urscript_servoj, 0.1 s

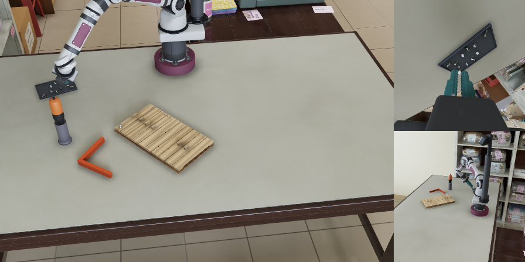R joints 51 57 76 -65 84 -27, 160 -430 75, -63 -20 -75, -26 -85 46, 6. Camera 1654 -99 1130, -73 8 -67, 12 99 -1
servoj([0.8820, 1.0024, 1.3221, -1.1338, 1.4597, -0.4651])
rq_move(236)

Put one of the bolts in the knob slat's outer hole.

servoj([0.7993, 0.9059, 1.4764, -1.0755, 1.4188, -0.0389])
rq_move(255)
